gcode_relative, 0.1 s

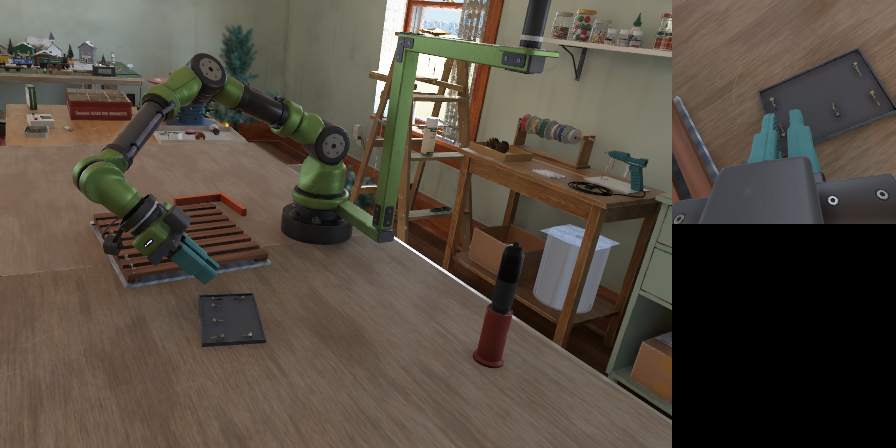R 342 256 66, -69 25 -68, 43 90 -10, 12. Camera 584 1042 476, -49 -80 -36, -87 48 11

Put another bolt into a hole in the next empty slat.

G91 G1 X-1.5 Y2.5 Z-8.6 A1.0 B-0.1 C1.2 S12.1
